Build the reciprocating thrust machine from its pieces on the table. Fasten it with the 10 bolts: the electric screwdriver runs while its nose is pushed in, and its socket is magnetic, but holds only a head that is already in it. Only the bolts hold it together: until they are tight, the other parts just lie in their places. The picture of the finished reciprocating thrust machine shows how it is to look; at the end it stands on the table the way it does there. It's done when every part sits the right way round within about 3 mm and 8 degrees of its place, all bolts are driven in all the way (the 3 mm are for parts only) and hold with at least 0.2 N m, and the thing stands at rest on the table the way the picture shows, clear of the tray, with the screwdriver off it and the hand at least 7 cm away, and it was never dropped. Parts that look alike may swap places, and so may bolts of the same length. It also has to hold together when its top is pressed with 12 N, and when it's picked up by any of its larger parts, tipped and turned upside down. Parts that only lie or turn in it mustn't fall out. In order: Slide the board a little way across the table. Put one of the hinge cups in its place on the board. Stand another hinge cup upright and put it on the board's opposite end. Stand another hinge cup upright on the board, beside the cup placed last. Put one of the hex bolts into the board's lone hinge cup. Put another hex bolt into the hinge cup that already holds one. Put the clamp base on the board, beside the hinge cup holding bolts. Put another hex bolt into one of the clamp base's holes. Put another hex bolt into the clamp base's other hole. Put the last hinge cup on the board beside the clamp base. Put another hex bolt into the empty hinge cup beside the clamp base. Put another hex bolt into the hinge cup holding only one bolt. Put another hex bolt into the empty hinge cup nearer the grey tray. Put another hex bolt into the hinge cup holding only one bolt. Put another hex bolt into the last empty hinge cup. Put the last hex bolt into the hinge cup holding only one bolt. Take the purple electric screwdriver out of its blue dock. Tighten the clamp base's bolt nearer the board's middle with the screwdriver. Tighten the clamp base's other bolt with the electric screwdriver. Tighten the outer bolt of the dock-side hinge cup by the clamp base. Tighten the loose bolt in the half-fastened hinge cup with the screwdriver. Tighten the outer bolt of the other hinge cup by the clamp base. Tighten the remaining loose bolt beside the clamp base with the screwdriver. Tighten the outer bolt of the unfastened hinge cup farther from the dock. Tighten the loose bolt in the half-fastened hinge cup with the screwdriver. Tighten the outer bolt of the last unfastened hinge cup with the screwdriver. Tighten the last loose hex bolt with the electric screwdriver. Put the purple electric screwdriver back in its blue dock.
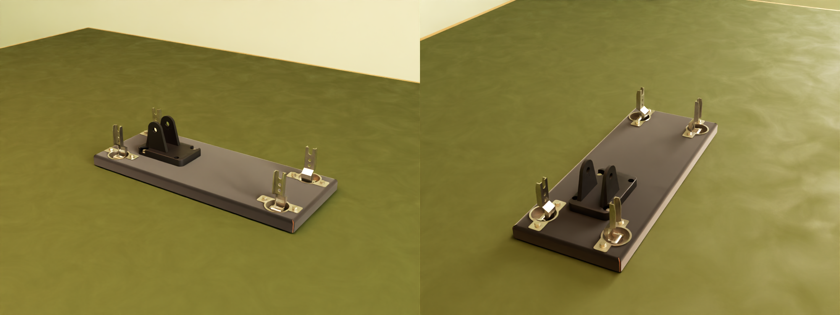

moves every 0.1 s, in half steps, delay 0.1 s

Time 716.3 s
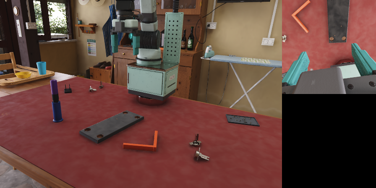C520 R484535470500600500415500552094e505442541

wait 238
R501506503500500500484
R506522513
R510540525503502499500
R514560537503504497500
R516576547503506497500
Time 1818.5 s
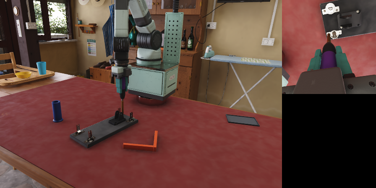C520 R478588501501600500435501424030e482453530

hold
hold
hold
hold
hold
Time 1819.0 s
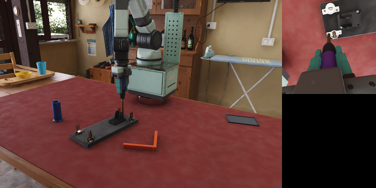C520 R478588501501600500435501424030e482453530

hold
hold
hold
hold
hold
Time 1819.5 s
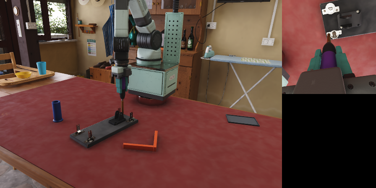C520 R478588501501600500435501424030e482453530

hold
hold
hold
hold
hold
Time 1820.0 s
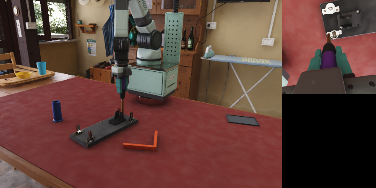C520 R478588501501600500435501424030e482453530

hold
hold
hold
R500502500
R500504500
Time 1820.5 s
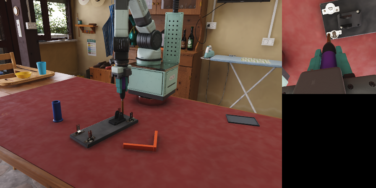C520 R478588501501600500435501424030e482453530

R500506500
hold
hold
hold
R502506501
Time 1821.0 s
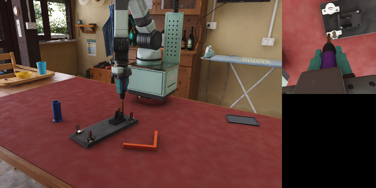C520 R478588501501600500435501424030e482453530

hold
R500504500
R500504500
hold
hold
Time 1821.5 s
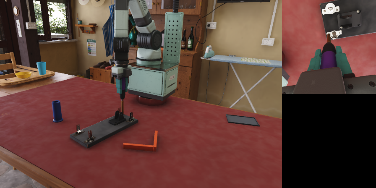C520 R478588501501600500435501424030e482453530

R500506500
hold
hold
hold
hold
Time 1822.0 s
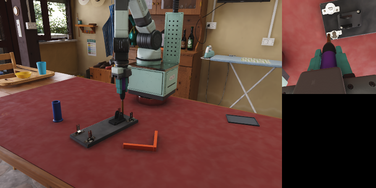C520 R478589501501600500435501424030e482453529

hold
hold
R500506500
hold
hold
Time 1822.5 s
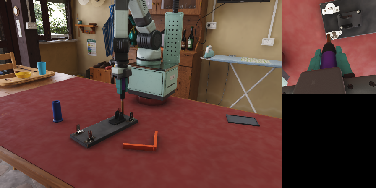C520 R478589501501600500435501424030e482453529

hold
hold
hold
R502506501
hold
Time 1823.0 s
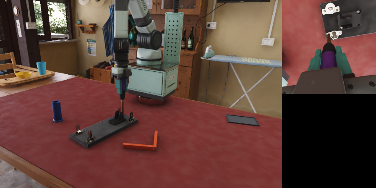C520 R478589501501600500435501424030e482453529

hold
R500504500
hold
R500506500
hold
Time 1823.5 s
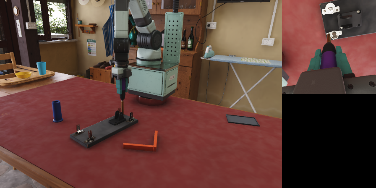C520 R478589501501600500435501424030e482453529

hold
hold
hold
R500506500
hold
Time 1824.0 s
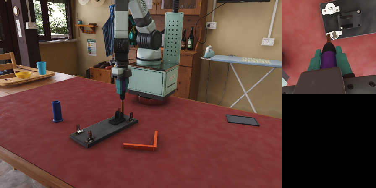C520 R478589501501600500435501424030e482454529

hold
hold
hold
hold
hold
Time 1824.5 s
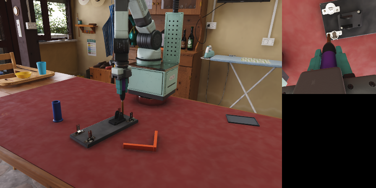C520 R478589501501600500436501424030e482454529

hold
hold
Re494504498
hold
hold
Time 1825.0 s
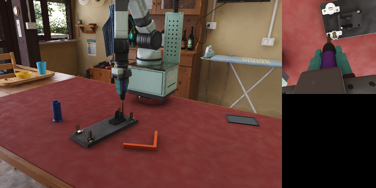C520 R478589501501600500436501424030e481454529

hold
hold
hold
R503504499501500503500
R508502490508500507500
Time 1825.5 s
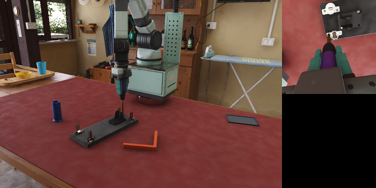C520 R478589501501600500435501424030e481454529

R512500481517500511500e534510462
R516502476522500515500
R517506472524502516500
R520506471525502518500
R516506476522500515500
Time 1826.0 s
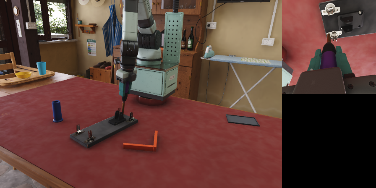C520 R482589496488597519435507425030e491457519

R514506480519500512500
R509504486512500507500
R505498491507500505500
R501490496500500500500
R497480501495500496500
